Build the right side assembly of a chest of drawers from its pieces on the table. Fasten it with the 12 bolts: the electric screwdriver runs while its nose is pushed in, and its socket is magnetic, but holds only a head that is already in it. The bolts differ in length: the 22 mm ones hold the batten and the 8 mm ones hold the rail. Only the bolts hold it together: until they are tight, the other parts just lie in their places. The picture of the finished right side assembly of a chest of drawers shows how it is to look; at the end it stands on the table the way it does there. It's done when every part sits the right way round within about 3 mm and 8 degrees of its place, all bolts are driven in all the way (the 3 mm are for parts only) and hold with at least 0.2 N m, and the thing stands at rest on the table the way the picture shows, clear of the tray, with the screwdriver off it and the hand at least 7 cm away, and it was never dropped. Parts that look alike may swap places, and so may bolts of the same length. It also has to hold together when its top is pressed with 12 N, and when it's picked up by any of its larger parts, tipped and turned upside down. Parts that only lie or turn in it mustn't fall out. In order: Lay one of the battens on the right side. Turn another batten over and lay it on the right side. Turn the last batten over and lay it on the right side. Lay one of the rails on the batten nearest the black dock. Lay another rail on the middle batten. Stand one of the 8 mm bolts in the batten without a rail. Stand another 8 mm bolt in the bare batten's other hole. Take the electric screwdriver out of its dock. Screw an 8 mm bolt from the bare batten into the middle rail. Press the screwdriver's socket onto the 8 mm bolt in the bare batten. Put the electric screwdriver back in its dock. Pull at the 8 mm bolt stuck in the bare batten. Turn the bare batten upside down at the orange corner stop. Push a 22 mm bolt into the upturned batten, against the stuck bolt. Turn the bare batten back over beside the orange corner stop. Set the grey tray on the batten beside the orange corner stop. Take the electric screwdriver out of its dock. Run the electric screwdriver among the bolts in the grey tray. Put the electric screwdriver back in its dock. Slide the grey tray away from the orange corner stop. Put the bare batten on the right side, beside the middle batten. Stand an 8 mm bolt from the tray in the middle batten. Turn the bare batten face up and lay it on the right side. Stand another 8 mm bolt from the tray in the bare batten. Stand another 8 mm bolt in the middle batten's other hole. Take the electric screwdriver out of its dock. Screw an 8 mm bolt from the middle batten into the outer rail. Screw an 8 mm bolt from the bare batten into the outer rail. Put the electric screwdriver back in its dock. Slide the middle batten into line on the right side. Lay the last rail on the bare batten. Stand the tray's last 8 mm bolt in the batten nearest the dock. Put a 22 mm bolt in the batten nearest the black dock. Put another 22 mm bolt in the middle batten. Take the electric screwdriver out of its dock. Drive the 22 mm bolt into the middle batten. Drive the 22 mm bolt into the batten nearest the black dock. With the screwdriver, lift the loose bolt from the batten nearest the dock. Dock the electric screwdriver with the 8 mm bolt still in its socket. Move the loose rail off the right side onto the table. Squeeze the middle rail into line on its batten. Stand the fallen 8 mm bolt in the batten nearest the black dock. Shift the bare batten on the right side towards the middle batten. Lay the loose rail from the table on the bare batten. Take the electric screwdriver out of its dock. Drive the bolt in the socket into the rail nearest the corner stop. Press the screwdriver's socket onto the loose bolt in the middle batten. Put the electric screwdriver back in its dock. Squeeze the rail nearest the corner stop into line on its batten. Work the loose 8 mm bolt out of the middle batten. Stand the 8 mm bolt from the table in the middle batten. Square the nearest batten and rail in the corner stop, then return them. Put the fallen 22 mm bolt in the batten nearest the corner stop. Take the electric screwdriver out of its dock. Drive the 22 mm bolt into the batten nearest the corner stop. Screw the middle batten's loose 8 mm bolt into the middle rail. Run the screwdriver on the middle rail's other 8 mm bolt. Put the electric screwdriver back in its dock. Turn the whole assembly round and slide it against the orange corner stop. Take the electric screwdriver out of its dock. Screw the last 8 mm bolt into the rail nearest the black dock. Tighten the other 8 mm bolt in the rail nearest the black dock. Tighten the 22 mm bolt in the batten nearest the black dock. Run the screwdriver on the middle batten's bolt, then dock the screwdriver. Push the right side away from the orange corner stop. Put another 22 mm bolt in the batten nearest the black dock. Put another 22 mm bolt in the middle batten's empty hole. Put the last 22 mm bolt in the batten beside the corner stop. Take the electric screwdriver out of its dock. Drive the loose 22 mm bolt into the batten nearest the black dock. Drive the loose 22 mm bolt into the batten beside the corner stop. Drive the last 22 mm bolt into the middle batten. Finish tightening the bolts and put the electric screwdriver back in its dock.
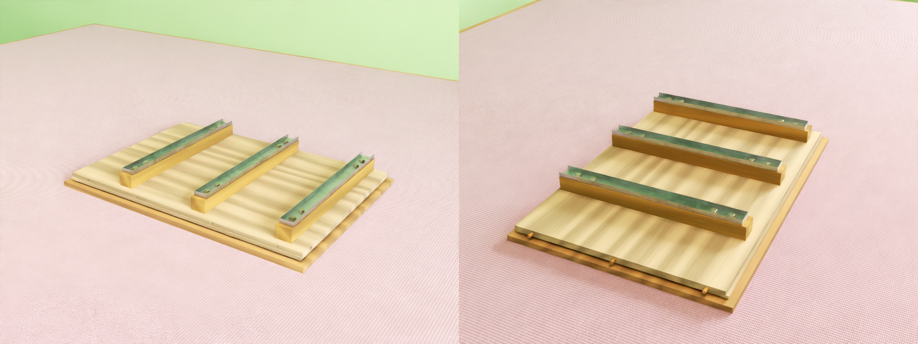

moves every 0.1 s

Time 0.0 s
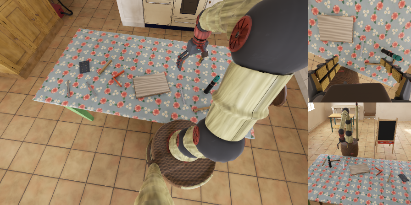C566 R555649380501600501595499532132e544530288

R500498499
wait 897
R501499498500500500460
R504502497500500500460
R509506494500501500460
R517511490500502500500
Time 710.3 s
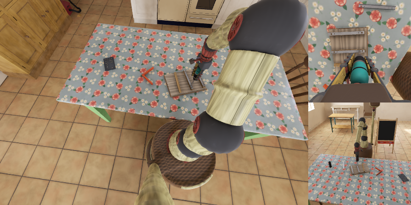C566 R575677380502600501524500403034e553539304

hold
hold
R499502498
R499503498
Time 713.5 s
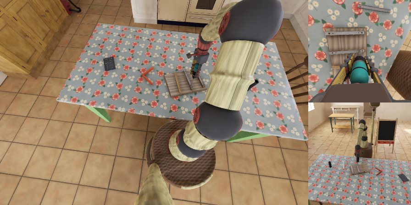C566 R574677385506599485523484404034e553544316

R497502508493500498500
R497503508493500499500
R497503508493500498500
R497504508493500498500
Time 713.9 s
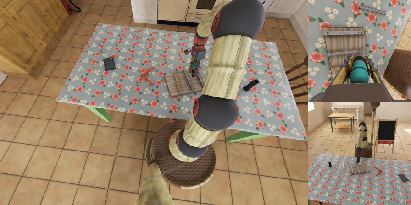C566 R573678389508596473522471407034e552550326

R497505507493500498500
R498504506494500499500
R498504506495500499500
R498504505496500499500
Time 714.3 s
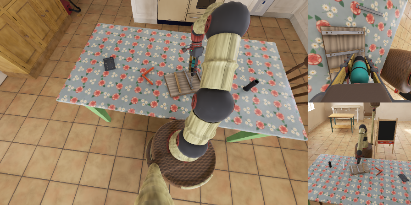C566 R572679393511591460521458412034e552557335

R498504504497500499500
R498502502499500499500
R499502501501500500500
R499501501
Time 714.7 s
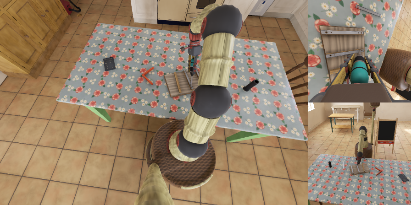C566 R572680395513588455521453414034e551561339

R499501502
R498501503
R498500504
R498498503
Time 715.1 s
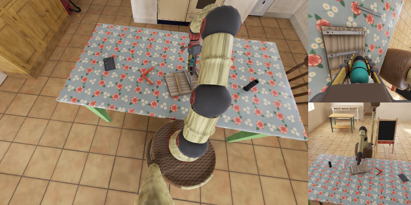C566 R571680396513588455521453414034e551562340

R498497502
R498494501
R499490501
R499486500
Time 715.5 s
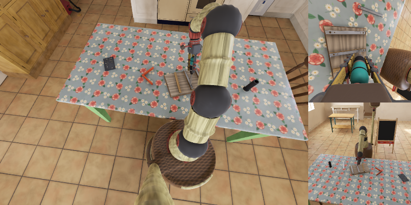C567 R571679397512589457521455413034e551560339

R499486500
R499490500
R499494500
hold
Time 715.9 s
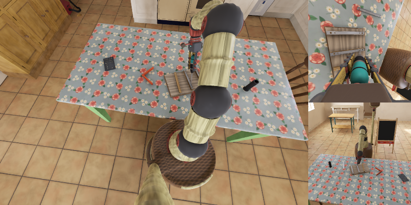C566 R571675398512589457521455413034e551559338

hold
hold
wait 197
R498495500
R495494502502499500500
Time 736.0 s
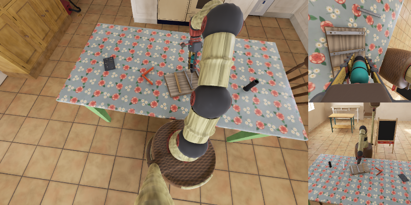C567 R571675398512589457521455413034e551559338

R490492504505497501500
R484491505508496502500
R477490509511494503500
R473491512514493505500
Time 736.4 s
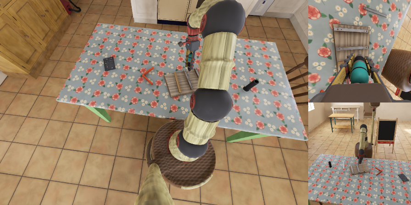C567 R564673401512594467527465410034e547554333

R471492513515492506500
R471494512515492506500
R473497512515493506500
R477500511513493506500
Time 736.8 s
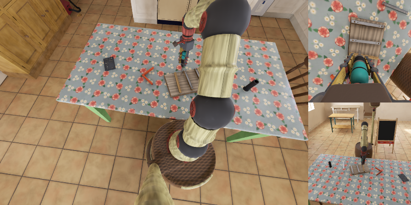C566 R552671407507599490540488409034e544548325

R483502508510494505500
R488503506507496504500
R494504503504498502500
R498503501
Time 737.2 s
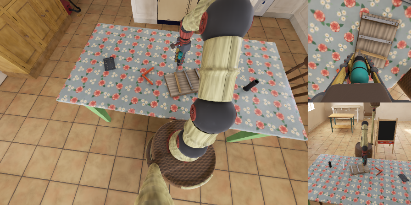C566 R547674410502600500546499411034e543547322

R500500500
R500499499
hold
hold
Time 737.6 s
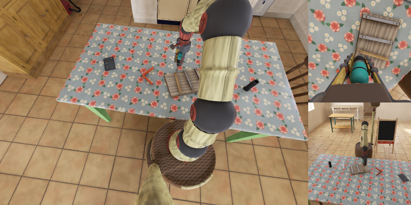C566 R547675410502600501546500411034e543547322

hold
hold
R500497499
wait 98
R499497498500499501500
R498497498500498501500
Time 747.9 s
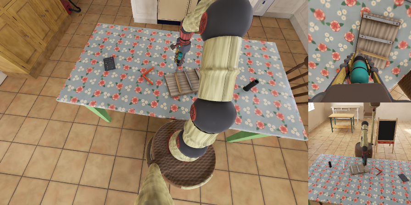C566 R547675410501600501547500412034e543547322

R498497498501497500500
R497497498501496500500
R496497497500495500500
R497497498500496500500
